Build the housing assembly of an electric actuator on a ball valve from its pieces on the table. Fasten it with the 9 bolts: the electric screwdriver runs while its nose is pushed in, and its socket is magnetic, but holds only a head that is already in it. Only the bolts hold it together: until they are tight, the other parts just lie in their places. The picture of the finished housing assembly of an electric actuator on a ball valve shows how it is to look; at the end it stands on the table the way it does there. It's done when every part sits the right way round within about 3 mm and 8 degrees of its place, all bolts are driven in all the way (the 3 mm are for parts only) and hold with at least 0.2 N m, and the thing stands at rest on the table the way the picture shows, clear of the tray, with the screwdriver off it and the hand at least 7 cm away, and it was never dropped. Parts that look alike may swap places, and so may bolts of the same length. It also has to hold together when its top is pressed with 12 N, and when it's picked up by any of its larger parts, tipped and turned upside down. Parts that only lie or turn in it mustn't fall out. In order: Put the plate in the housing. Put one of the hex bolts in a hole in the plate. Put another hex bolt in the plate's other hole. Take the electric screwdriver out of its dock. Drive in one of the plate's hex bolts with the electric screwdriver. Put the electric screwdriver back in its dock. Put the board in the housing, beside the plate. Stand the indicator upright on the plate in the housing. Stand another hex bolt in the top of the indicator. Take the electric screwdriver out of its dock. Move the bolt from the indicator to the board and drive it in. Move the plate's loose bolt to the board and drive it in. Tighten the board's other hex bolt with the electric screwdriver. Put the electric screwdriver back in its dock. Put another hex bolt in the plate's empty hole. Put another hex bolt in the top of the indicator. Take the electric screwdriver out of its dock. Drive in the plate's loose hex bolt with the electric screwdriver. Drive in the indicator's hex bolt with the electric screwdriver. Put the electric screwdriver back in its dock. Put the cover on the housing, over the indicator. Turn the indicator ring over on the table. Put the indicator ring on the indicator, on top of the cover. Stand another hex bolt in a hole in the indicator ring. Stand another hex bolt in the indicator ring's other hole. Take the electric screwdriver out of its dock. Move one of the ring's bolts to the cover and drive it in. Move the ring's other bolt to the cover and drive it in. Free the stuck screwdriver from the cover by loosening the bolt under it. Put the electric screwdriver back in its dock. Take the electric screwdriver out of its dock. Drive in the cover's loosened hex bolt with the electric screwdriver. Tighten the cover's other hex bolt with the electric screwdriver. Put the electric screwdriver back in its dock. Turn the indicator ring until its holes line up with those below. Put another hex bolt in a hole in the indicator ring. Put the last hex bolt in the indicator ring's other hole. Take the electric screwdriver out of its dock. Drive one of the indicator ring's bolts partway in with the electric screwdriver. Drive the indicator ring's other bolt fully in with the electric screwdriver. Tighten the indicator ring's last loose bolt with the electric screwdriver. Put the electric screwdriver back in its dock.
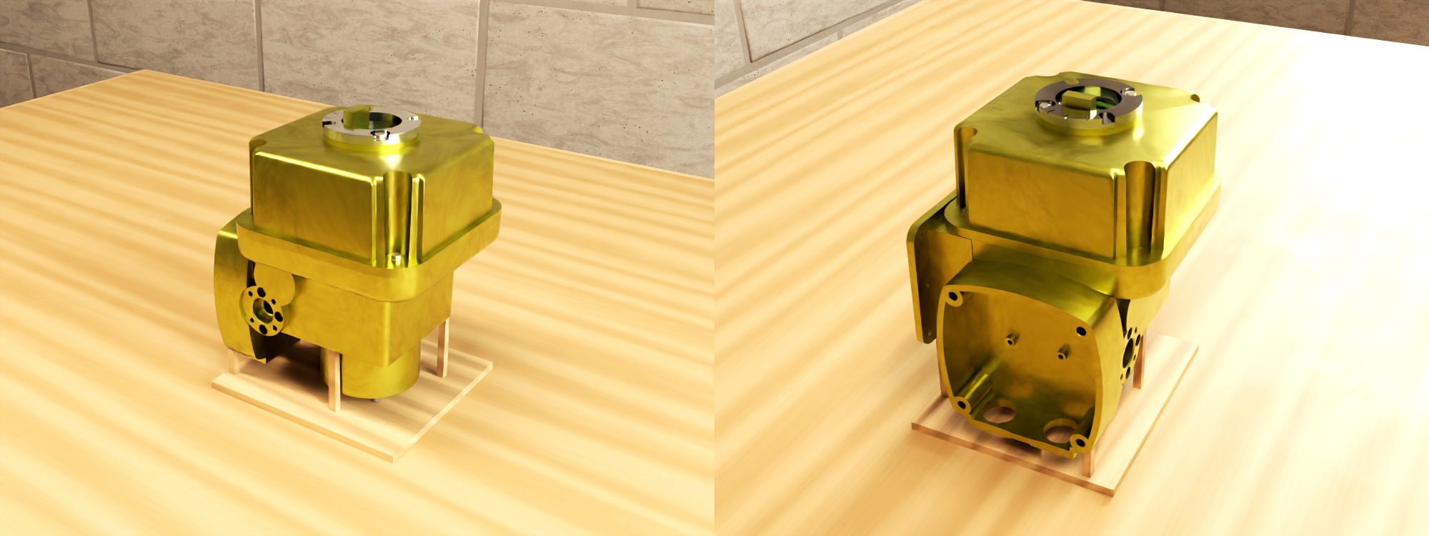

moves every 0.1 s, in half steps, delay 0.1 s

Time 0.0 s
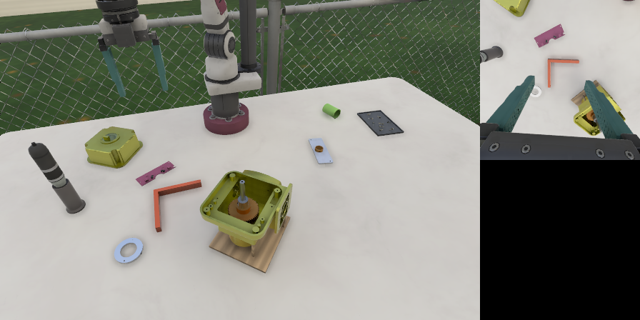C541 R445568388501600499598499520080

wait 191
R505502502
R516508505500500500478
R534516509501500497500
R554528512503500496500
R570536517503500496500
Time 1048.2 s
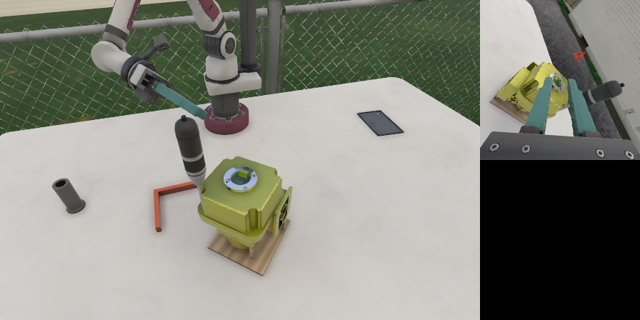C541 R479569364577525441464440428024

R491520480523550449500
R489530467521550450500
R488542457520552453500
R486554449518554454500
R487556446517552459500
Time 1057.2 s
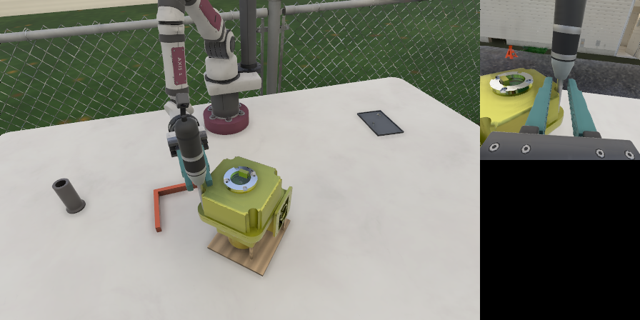C541 R479589335528509404404501472024

R501500490
R502500492
R503502494
hold
hold
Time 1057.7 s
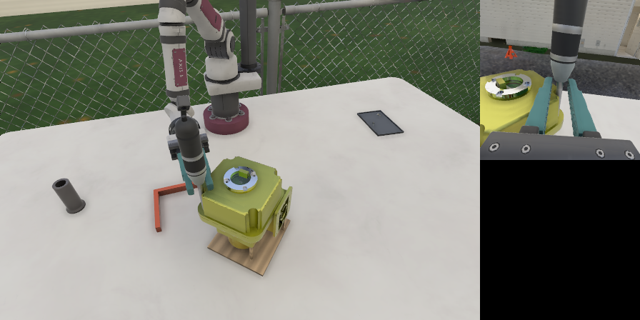C541 R479589333528508404404501472024

hold
hold
hold
hold
hold
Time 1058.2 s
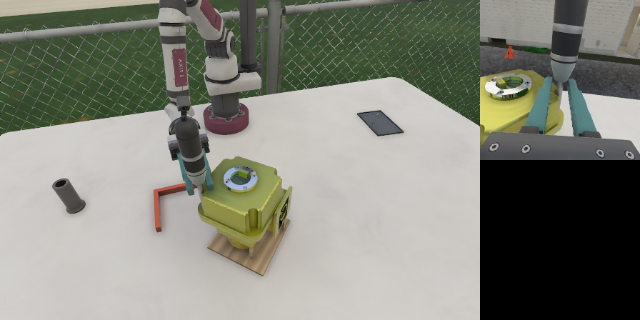C541 R479589333528509404404501472024

hold
hold
hold
hold
hold
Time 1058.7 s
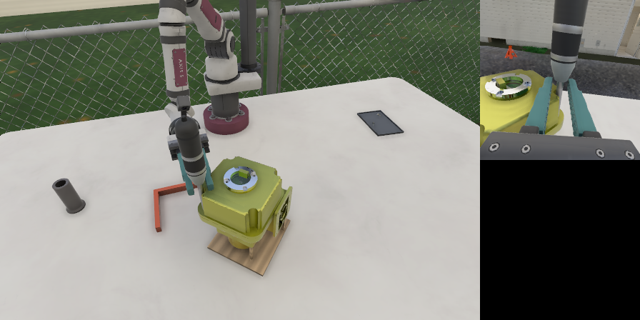C541 R479589333528509404404501472024

hold
hold
hold
hold
hold
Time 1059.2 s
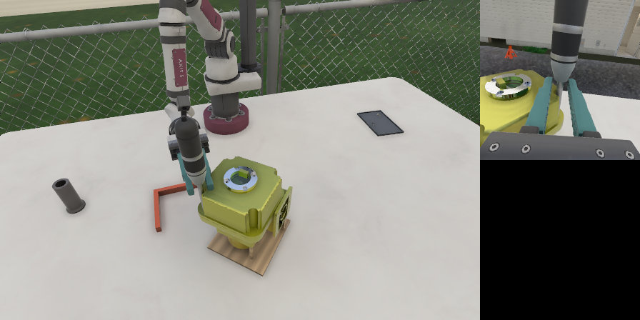C541 R479589333528509404404501472024

hold
hold
hold
hold
hold
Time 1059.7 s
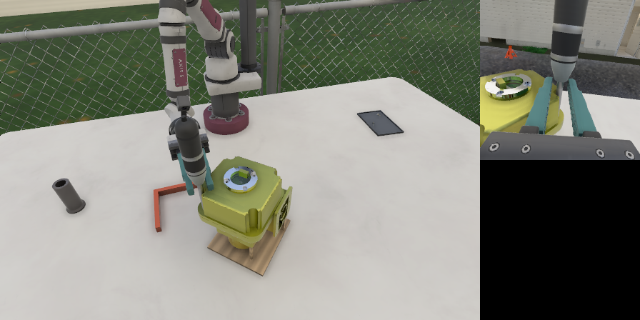C541 R479589333528509404404501472024

hold
hold
hold
hold
hold
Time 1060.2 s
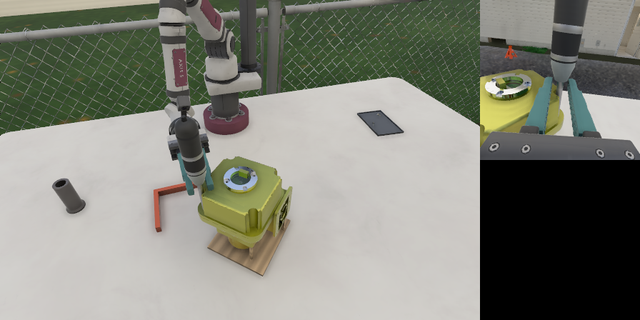C541 R479589333528509404404501472024

hold
hold
hold
hold
hold
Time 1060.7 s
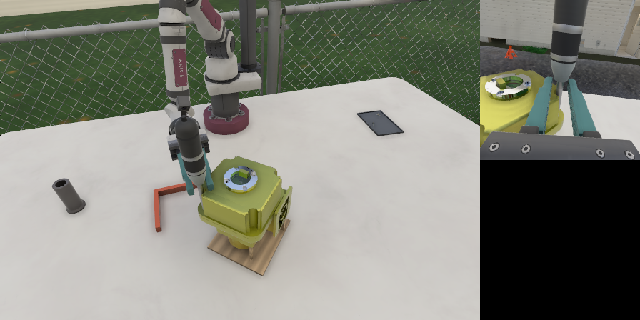C541 R479589333528509404404501472024

hold
hold
hold
hold
hold
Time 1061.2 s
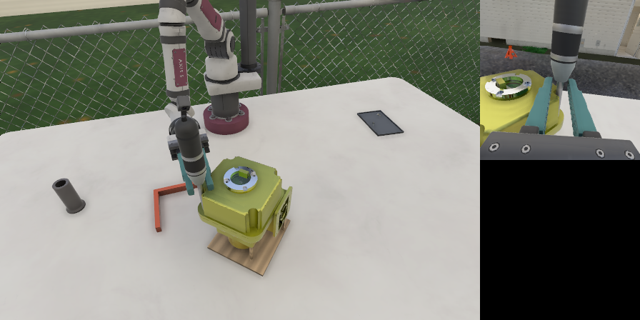C541 R479589333528509404404501472024

hold
hold
hold
hold
hold
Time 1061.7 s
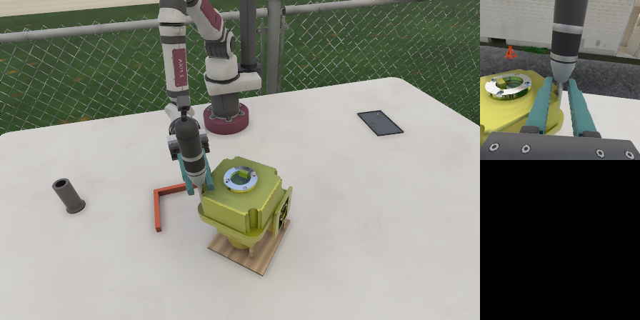C541 R479589333528509404404501472024

hold
hold
hold
hold
hold
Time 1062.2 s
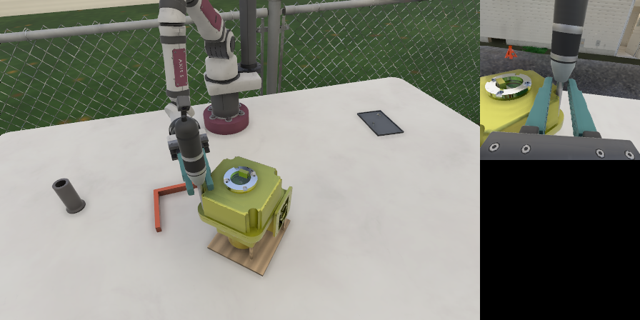C541 R479589333528509404404501472024

hold
R499500498500500500476
hold
R500500500
hold
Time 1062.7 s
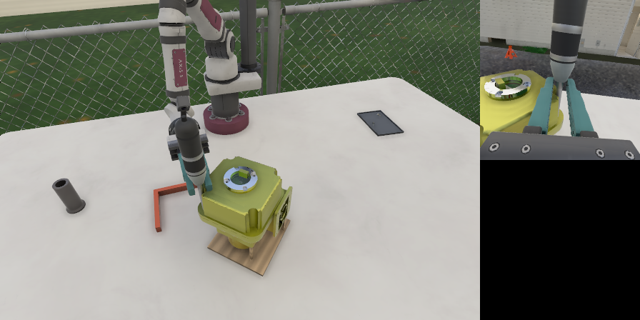C541 R479589333528509405404501472010

hold
hold
R498498501498500501500
hold
hold
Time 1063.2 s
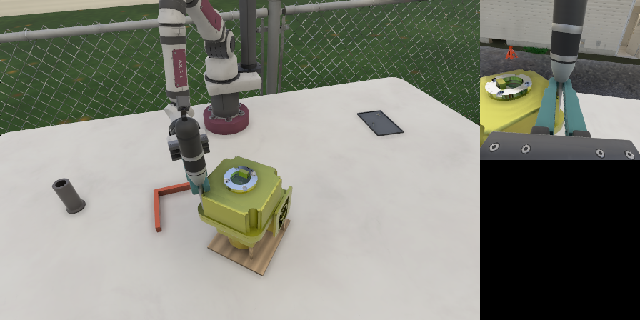C541 R479589333529508405404501471009

hold
hold
hold
hold
hold
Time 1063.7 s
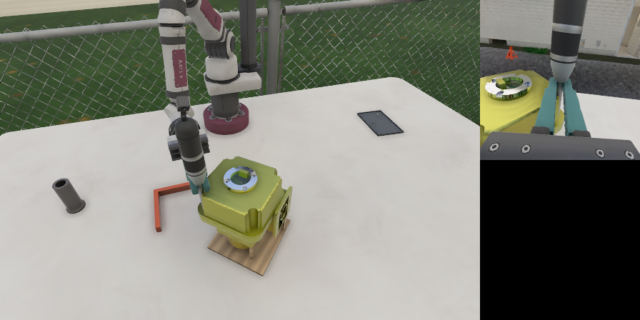C541 R479589333529508405404501471009

hold
hold
R500500500499498503500
R500500500501492502500
R500500500500486500500
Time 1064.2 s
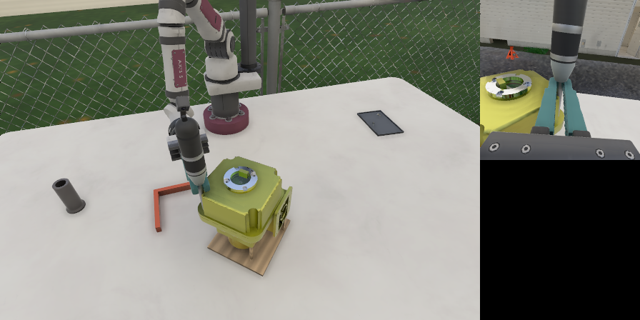C541 R479589333531508405405501469009

R500500500498486501500
R501500502499490503500
hold
R498500501
hold
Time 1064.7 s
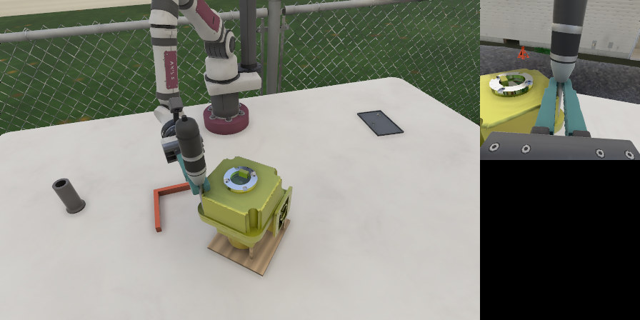C541 R480589333538508408408501462009

hold
hold
hold
hold
hold
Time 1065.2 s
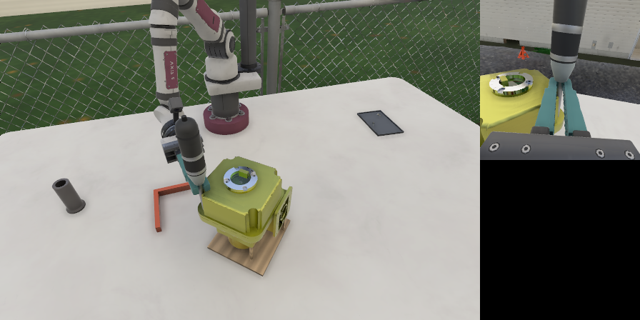C541 R480589333538508408408501462009

R500500500500496500500
R500500500500490500500
R501500502499488503500
R500500500499488503500
R502500499499488503500
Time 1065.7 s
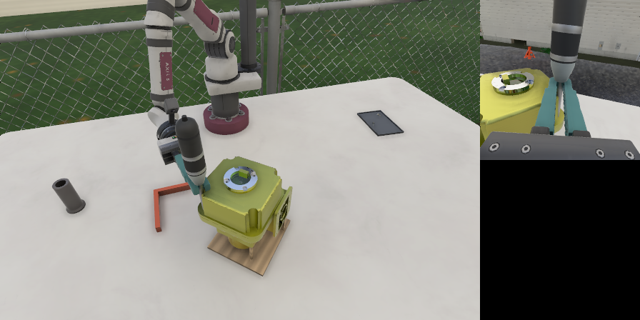C541 R480589333546508411411501454009

R500500500498488501500
R500500500498492501500
hold
hold
hold
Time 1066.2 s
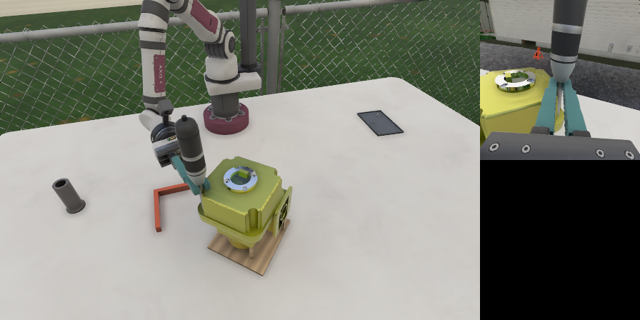C541 R480589333551508414414501449009

hold
hold
hold
hold
R500500500501498502500
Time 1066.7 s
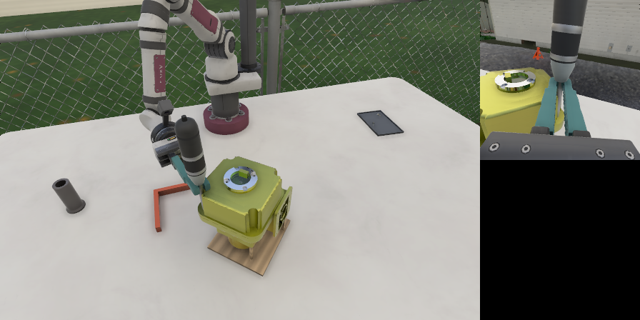C541 R480589333551508414414501449009

R500500500501494502500
R500500500499490503500
R502500499498488501500
R502500499498488501500
R502500499498488501500
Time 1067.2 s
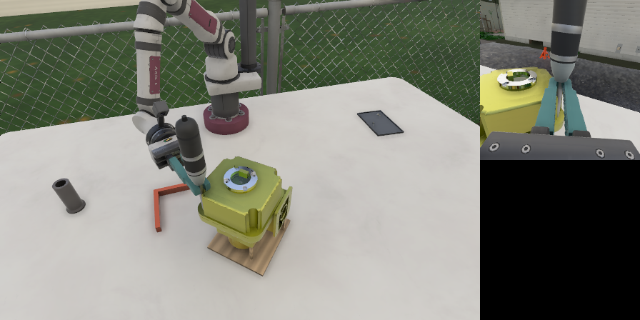C541 R480589333558508419419501442009

R502498499499490503500
R502500499499490503500
R502500499498490501500
hold
hold
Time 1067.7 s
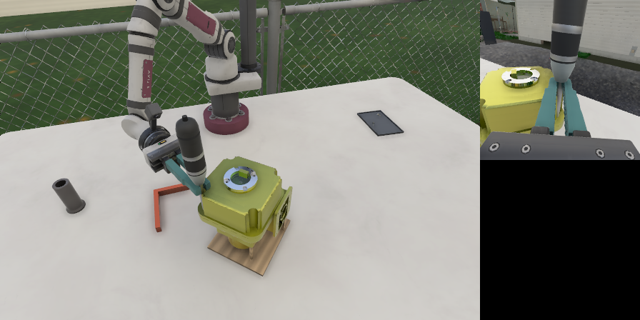C541 R480589333565508424424501435009

hold
hold
hold
hold
hold
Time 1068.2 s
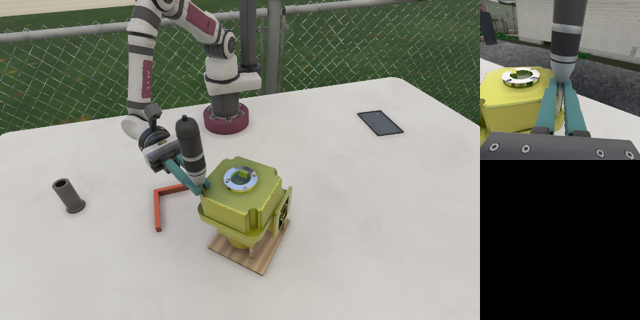C541 R480589333565508424424501435009

hold
hold
hold
hold
hold
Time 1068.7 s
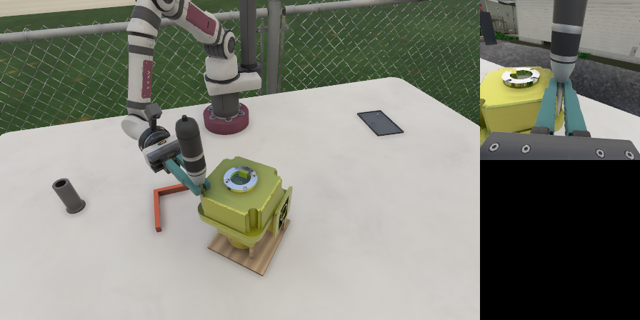C541 R480589333565508424424501435009

hold
hold
R500500500
hold
hold
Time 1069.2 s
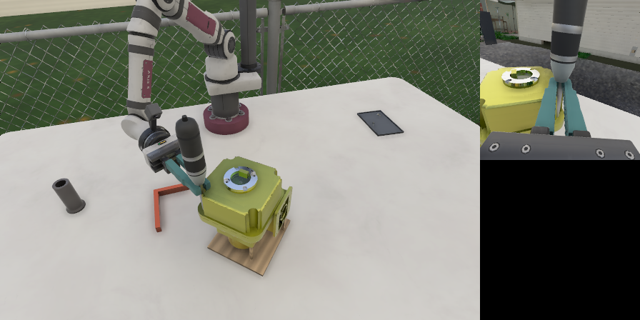C541 R480589333565508424424501435009

hold
hold
hold
hold
hold
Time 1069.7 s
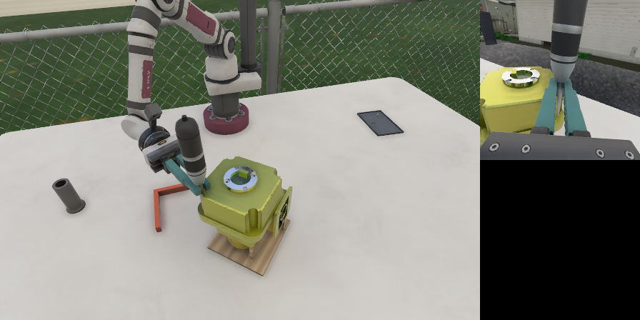C541 R480589333565508424424501435009

hold
hold
hold
hold
hold
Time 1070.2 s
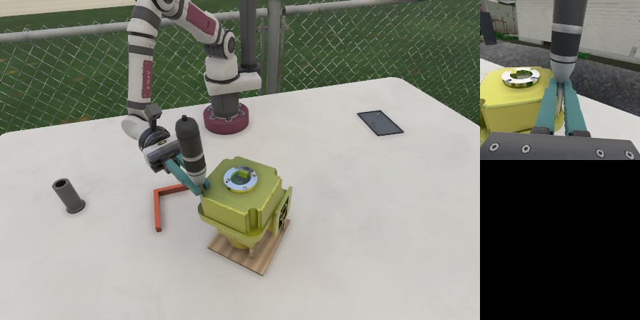C541 R480589333565508424424501435009

hold
hold
hold
hold
hold
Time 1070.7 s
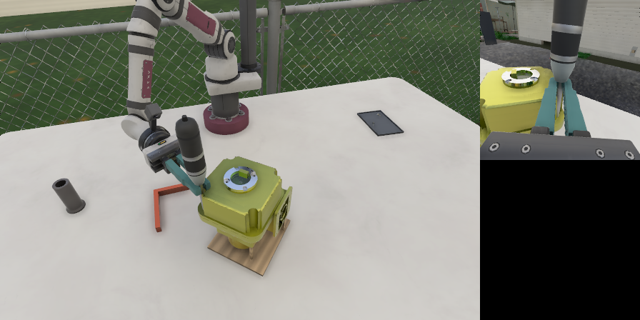C541 R480589333565508424424501435009

hold
hold
hold
hold
hold
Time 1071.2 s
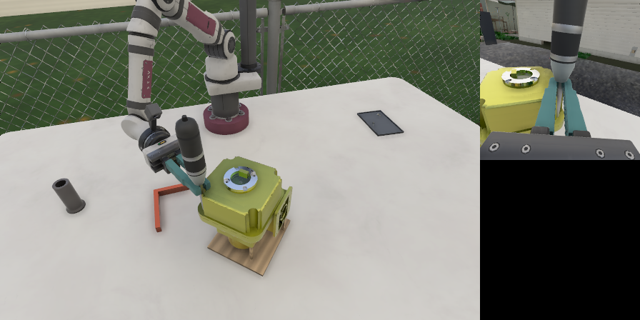C541 R480589333565508424424501435009

hold
hold
hold
hold
hold
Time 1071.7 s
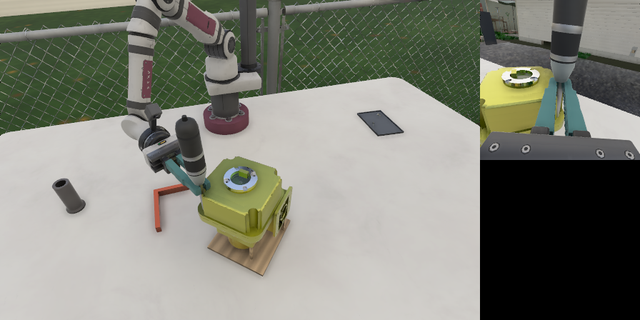C541 R480589333565508424424501435009

hold
hold
hold
hold
hold
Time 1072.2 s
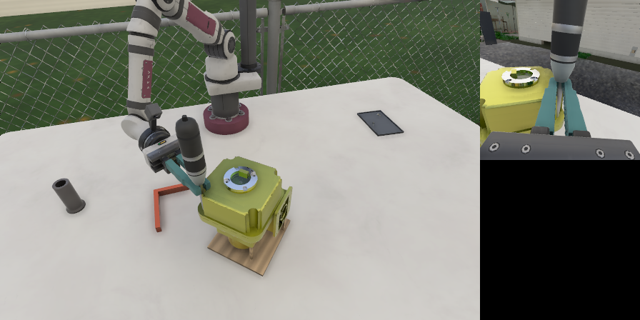C541 R480589333565508424424501435009

hold
R502498499501494502500
R502498499501488502500
R500498500498486501500
R500498500498486501500
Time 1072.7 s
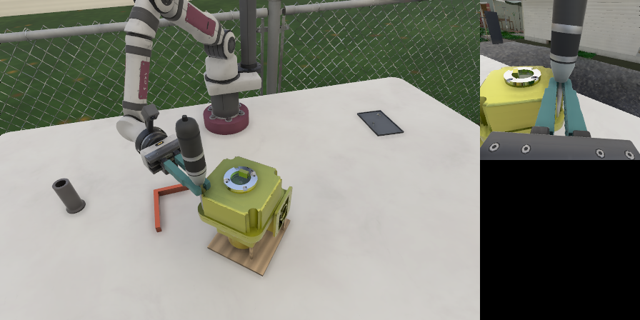C541 R480589333570508429429501430009

R502498499498486501500
R502498499498488501500
R502498499497488499500
R501498502497486499500
R503498501498486501500
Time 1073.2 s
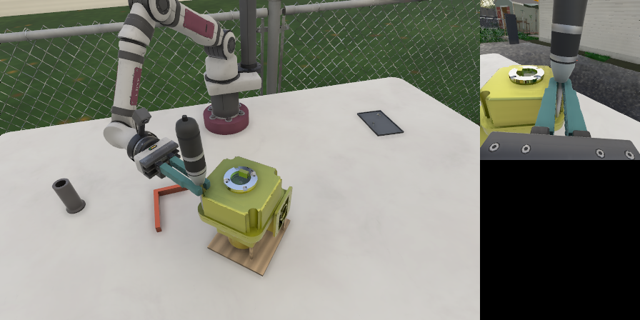C541 R481589334579508439438501421009

R503498501498486501500
R503498501500486500500
R501498502500486500500
hold
hold
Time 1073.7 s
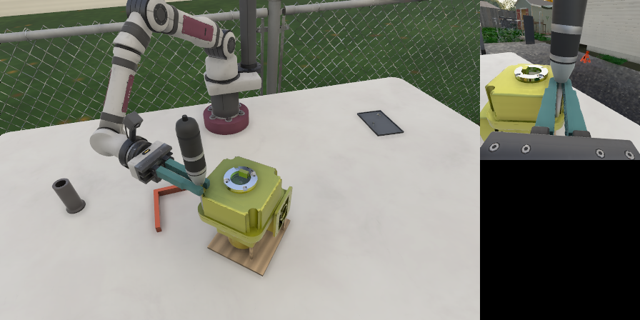C541 R481589334585509448448501415009

hold
R502498499497498499500
hold
hold
hold
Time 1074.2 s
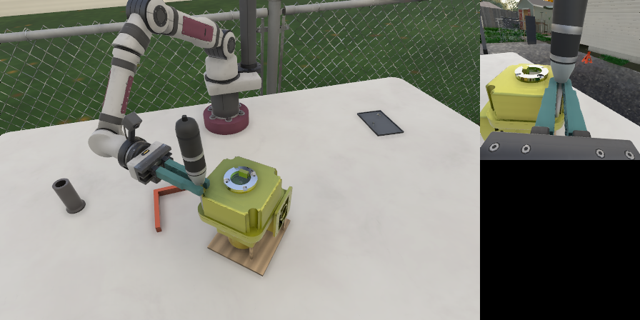C541 R481589334585508449448501414009

hold
hold
hold
hold
hold
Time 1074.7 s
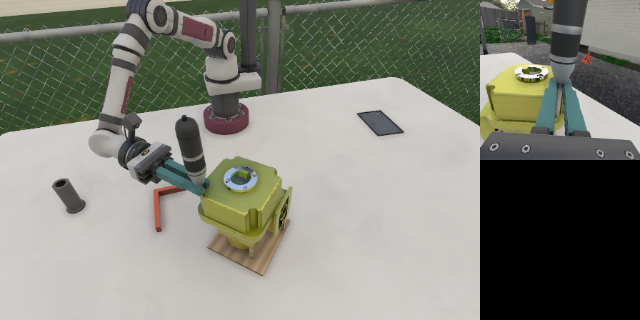C541 R481589334585508449448501414009

R501500502500496500500
R501500502500492500500
R501500502498488501500
R503500501498486501500
R503500501500484500500
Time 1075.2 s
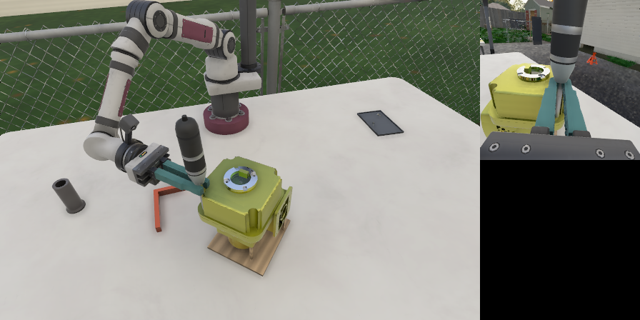C541 R481589334589508456455500411009

R503500501499486498500
R503500501497486499500
R503500501498486501500
R503500501500486500500
R503500501499486498500
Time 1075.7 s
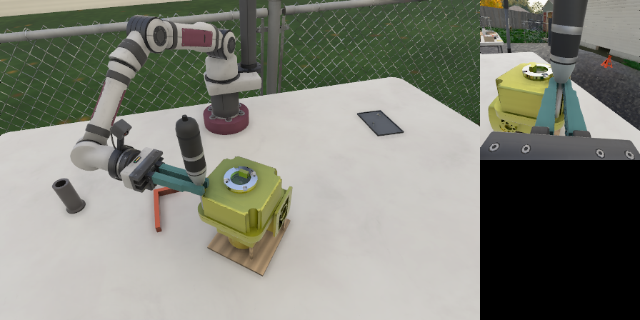C541 R481589334594508468468501405009

R504500503499486498500
R503500501500486500500
R503500501500490500500
hold
hold
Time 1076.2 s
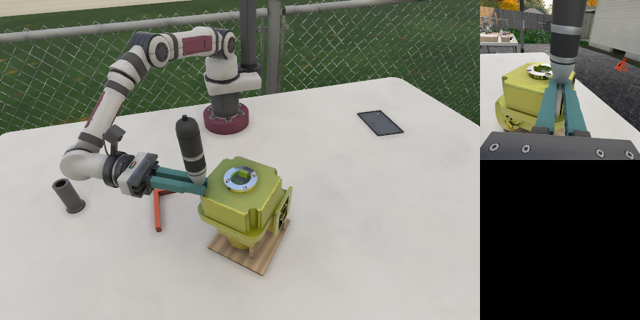C541 R481589335597508477477501403009

hold
hold
hold
hold
hold
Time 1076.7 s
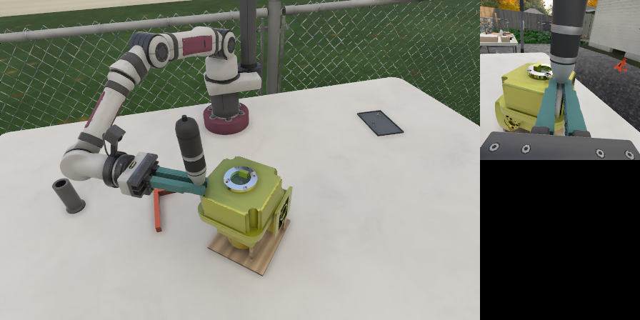C541 R481589335597508477477501403009

hold
R503498501
R503494501
hold
hold
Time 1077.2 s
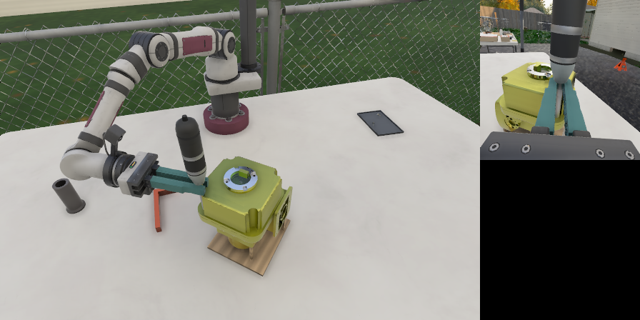C541 R481589335597509477477501403009

hold
hold
hold
hold
hold
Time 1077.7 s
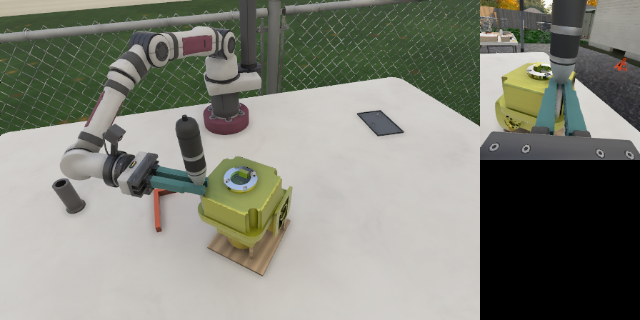C541 R481589335597509477477501403009

R501494502
hold
hold
R501494502499498498500
hold
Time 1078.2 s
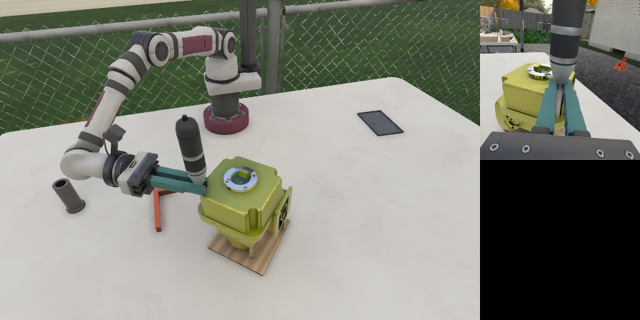C541 R481589335597509477477501403009

hold
hold
hold
hold
hold
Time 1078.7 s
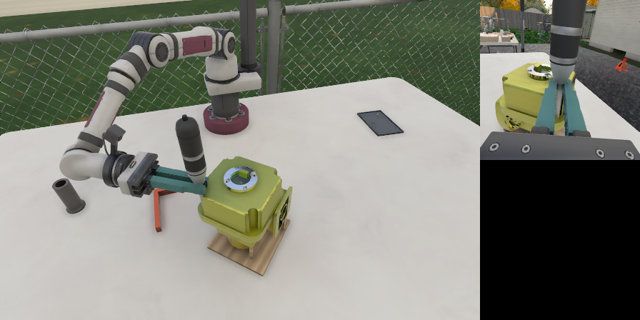C541 R481589335597508477477501403009

hold
hold
hold
hold
hold
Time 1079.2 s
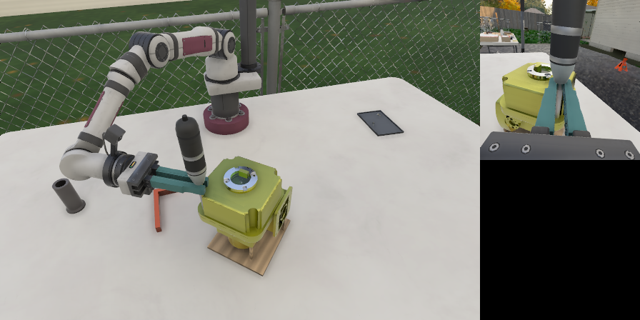C541 R481589335597508477477501403009

hold
hold
hold
hold
hold
